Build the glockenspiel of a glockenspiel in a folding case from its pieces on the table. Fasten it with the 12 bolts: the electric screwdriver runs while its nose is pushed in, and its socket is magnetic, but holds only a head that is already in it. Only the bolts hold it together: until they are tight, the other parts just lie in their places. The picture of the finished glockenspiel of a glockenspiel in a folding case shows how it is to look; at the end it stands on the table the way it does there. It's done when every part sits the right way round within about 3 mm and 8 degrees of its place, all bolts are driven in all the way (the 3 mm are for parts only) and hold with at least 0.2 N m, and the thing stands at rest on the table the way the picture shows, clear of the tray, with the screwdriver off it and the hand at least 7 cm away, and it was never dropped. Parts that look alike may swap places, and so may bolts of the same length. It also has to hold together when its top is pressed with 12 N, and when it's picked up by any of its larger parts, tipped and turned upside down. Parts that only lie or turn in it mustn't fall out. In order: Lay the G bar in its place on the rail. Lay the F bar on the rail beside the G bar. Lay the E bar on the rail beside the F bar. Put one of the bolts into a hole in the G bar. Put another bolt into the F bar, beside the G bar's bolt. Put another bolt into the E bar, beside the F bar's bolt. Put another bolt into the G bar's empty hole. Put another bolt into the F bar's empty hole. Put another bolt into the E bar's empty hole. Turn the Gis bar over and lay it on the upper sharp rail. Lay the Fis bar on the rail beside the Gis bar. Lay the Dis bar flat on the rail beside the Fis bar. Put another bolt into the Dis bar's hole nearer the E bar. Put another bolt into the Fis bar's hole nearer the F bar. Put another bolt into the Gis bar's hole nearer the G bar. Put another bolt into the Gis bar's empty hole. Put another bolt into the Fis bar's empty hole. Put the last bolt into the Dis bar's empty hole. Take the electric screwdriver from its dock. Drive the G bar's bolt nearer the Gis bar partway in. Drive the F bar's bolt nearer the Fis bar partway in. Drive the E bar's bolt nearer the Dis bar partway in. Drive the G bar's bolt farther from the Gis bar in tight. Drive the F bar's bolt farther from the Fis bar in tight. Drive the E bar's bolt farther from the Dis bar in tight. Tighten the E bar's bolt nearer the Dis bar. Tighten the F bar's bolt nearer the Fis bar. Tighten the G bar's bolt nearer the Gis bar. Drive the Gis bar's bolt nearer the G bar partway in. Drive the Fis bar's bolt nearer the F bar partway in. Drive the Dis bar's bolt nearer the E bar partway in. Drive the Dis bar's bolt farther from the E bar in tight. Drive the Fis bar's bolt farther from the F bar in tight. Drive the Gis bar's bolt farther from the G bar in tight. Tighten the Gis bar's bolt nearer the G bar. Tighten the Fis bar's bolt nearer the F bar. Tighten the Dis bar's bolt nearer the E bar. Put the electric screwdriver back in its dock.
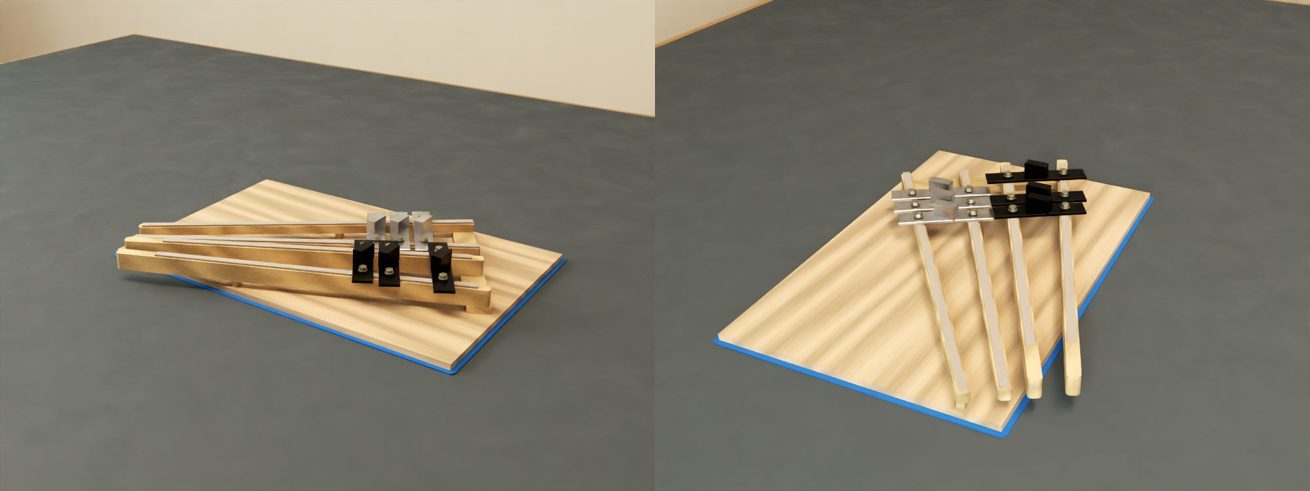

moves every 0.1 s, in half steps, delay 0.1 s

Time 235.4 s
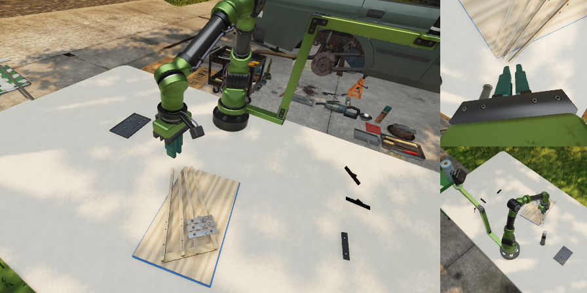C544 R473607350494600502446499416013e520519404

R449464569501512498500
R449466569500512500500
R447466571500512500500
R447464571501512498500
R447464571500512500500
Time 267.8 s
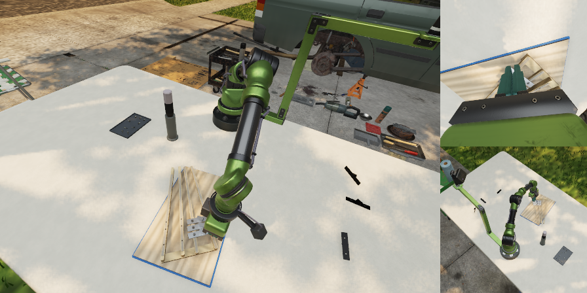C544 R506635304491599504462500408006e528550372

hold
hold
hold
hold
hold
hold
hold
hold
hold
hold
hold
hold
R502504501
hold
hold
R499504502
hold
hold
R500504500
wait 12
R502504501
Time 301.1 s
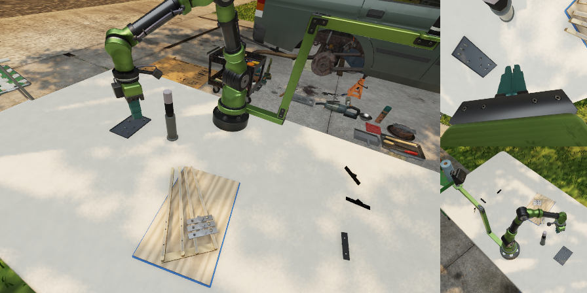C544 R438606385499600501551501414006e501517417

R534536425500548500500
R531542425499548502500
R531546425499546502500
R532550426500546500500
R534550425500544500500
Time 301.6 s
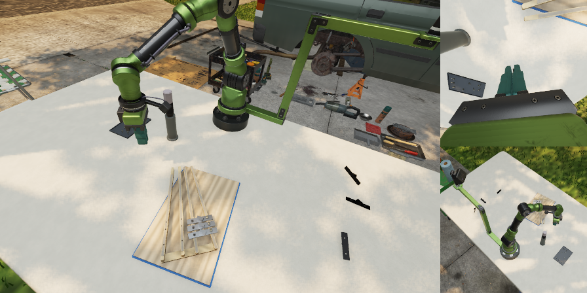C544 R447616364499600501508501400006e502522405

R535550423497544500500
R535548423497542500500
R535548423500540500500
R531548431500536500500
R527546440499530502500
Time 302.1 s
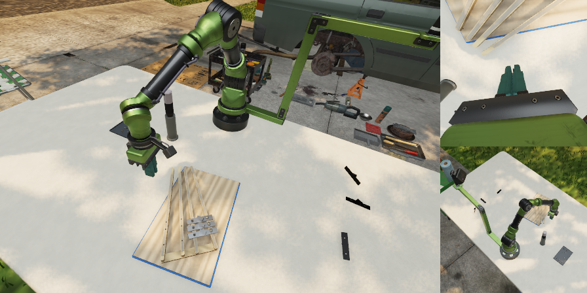C544 R457630343500600501468501405006e504532389

R520538455497522500500
R512532471498514499500
R505526487500508500500
R504520495
R500514500
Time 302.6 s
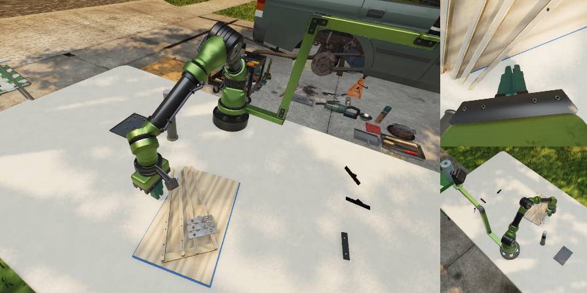C544 R462640332500600501451501413006e506540380

R500510500
hold
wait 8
R500500500500500500514
R500500500500500500509
hold
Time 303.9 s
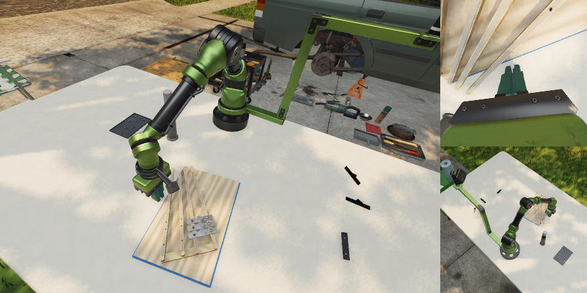C544 R462642332500600501451501413006e505541380

hold
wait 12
R500498500
R500494500498500499500
R500492500497500495500
R500492500493500487506
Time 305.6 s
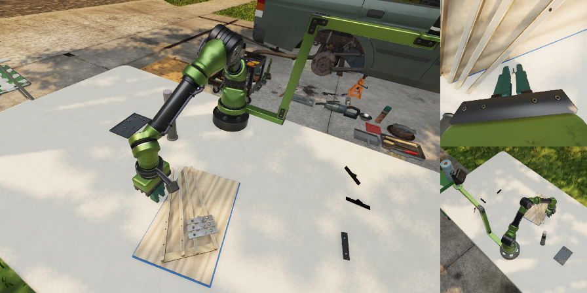C544 R462641332500600501451500413015e505541380

R500490500486500479500
R500490500481502470500
R501494498477502462500
R501494498473502456500
R501494498472502455500
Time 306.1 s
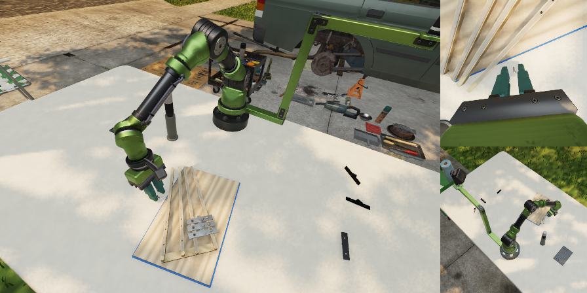C544 R462639332523596487450500413021e494540386

R498494499471502452500
R498494499471502452500
R497496500471502452500
R498496499470502454500
R497496500473502456500
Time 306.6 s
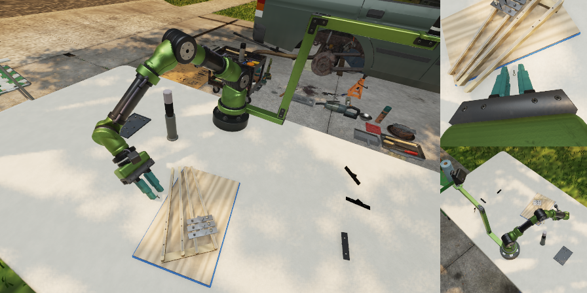C544 R462638332560571463448500414021e473550394

R497496500478500463500
R499496502484500472500
R499498502489500481500
R498500499493500489500
R500500500
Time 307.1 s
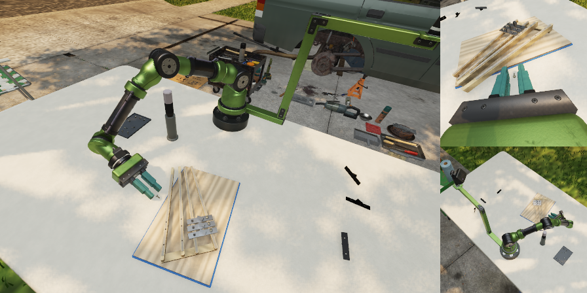C544 R461636332578541452448500415021e462564399

hold
hold
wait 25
R500502500
R503506500
R506508499
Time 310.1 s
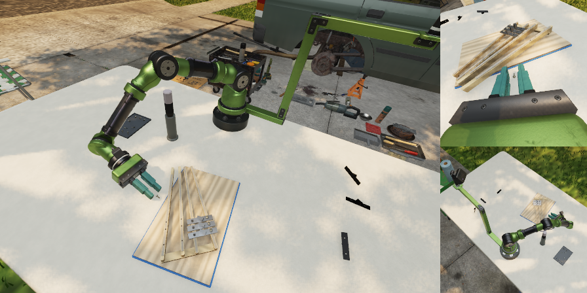C544 R461637332578539452448500415021e461565399

R506508499
R503508500
R502508501
R500504500
hold
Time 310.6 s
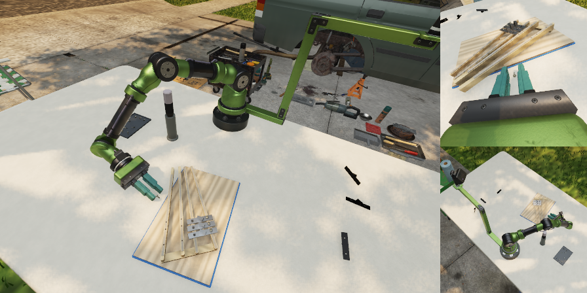C544 R462639332578539452448500415021e461565399

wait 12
R500502500500500500479
hold
hold
hold
hold
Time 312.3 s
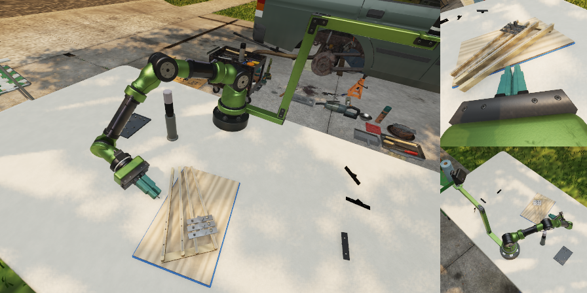C544 R462639332578539452448500415006e461566399

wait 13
R500500500
R500498500
R500490500
R500484500
R501478498502502501500
R504474498504502501500
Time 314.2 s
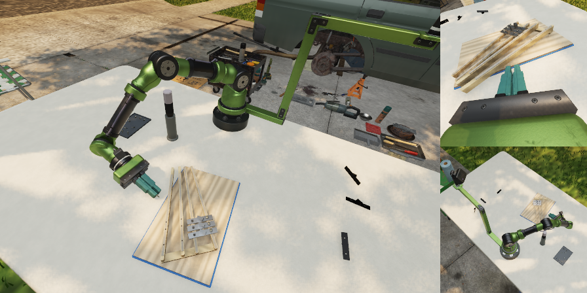C544 R462637332578539452447500415006e461564399

R508472493513504503500
R515474487523508506500
R523474480533512510500
R531476476545516515500
R535476474550522517500
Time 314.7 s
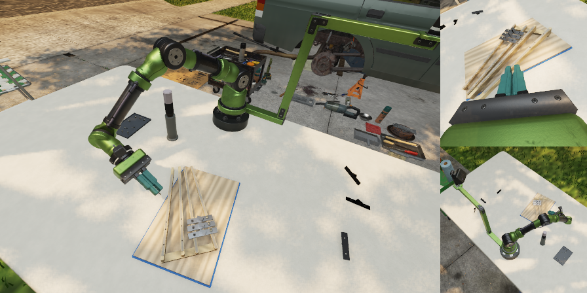C544 R465630329573551454442511419006e469553396

R538476474554524519500
R537480473552528521500
R537484473551530522500
R537488473547532524500
R535492474546534526500
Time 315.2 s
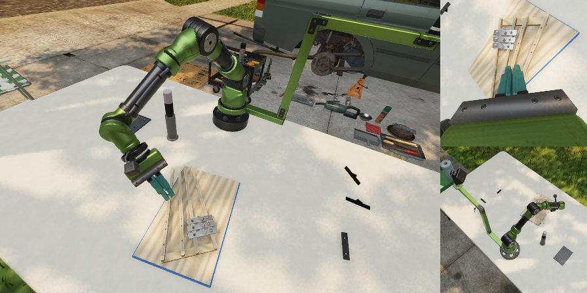C544 R475624322552581472421532447006e492539388

R534498476543536526500
R534504476541538529500
R534508476538538532500
R533510477535538533500
R529514482528534529500
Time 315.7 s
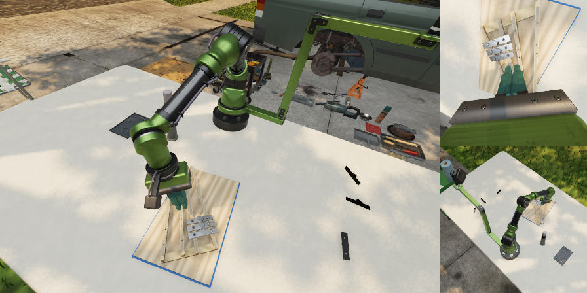C544 R485624315521598495403520488006e513540379

R524518486521528524500
R517520491515520517500
R509520495508510509500
R502516497505504504500
R501510498502502501500
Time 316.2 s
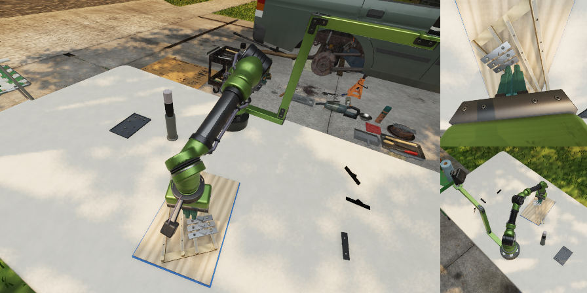C544 R490628312502599511401500513006e524549372

R502506501
hold
hold
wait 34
R500500497
R499502494
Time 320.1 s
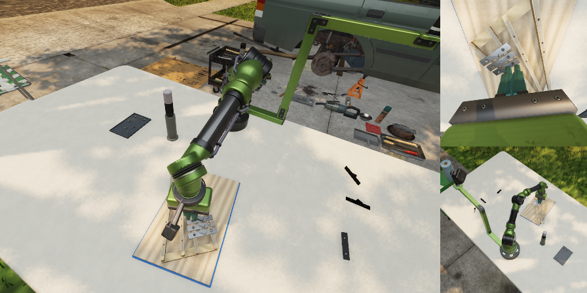C544 R491630311501599511401500514006e524550371

R499506492
R499508489
R500508487
R499510492
R499512494
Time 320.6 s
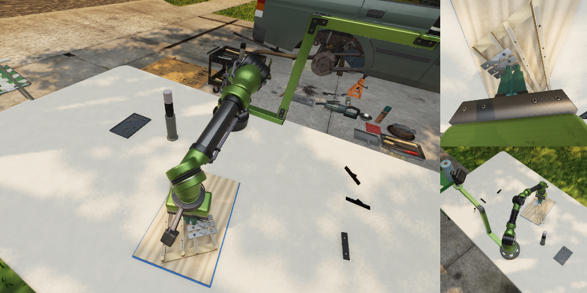C544 R490631309501599512401500514006e523553370

R500512497
R500510500
R500508500
hold
R500504500
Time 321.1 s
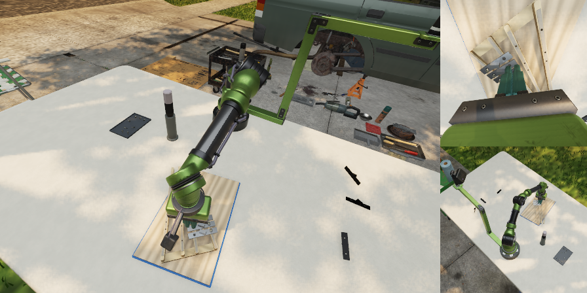C544 R490634308501599511401500514006e523555369

R500504500
hold
hold
hold
hold
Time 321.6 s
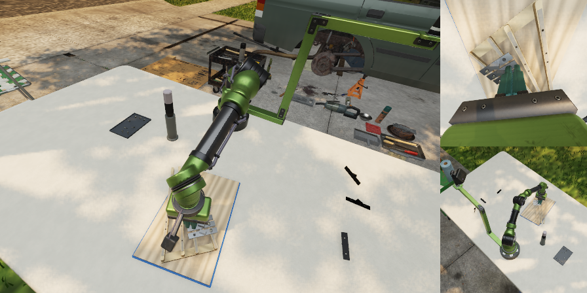C544 R490635308501599511401500514006e523555369

hold
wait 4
R500502500
hold
R502504501
R502504501
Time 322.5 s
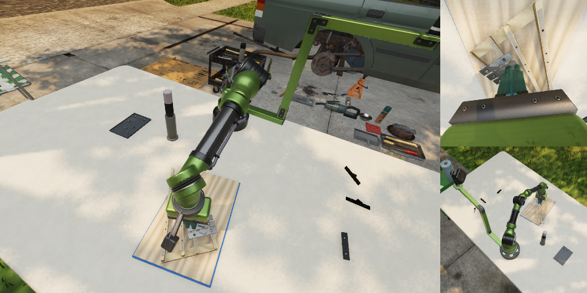C544 R490635308501599511401500514006e523555369

R500504500
hold
R500502500
hold
hold
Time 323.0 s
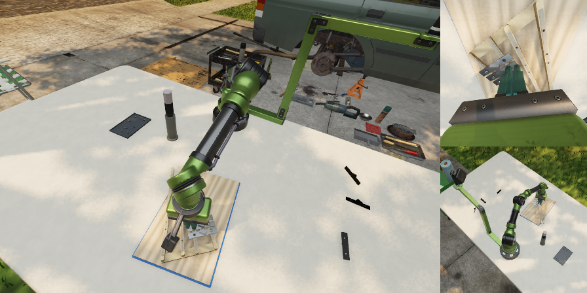C544 R490636308501599511401500514006e523555369

hold
hold
hold
hold
hold
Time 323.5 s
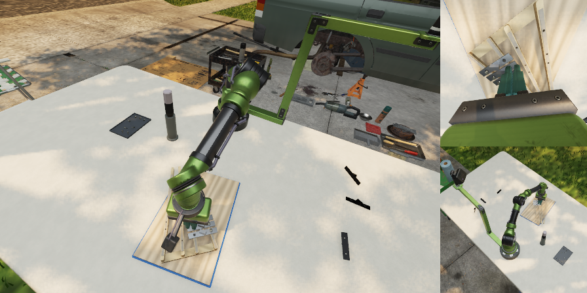C544 R490636308501599511401500514006e523555369

hold
R500502500500500500514
R500502500500500500504
hold
hold
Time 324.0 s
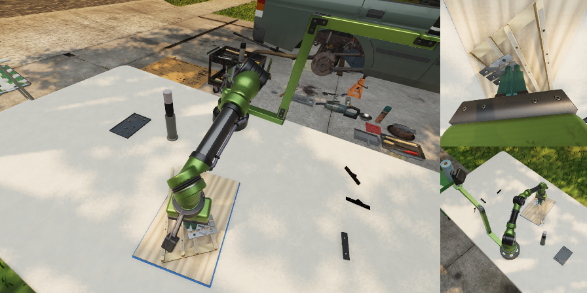C544 R490636308501599511401500514006e523555369

hold
hold
hold
hold
hold
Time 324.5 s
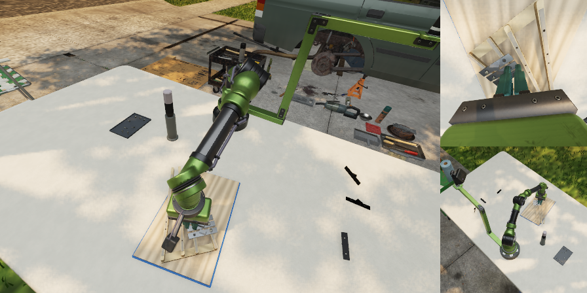C544 R490636308501599511401500514010e523556369

hold
hold
hold
hold
hold
hold
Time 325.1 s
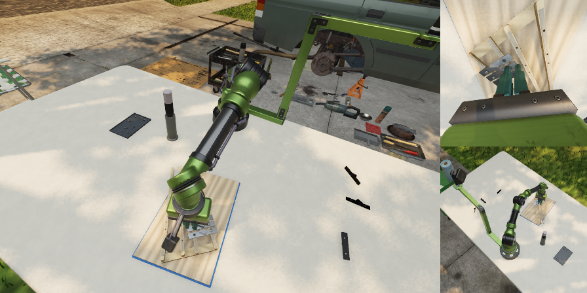C544 R490636308501599511401500514010e523556369

hold
hold
hold
hold
hold
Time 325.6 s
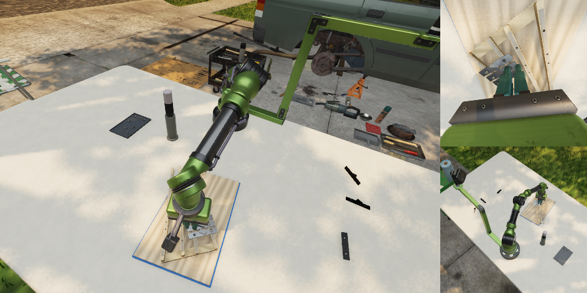C544 R490636308501599511401500514010e523556369

hold
hold
hold
hold
hold
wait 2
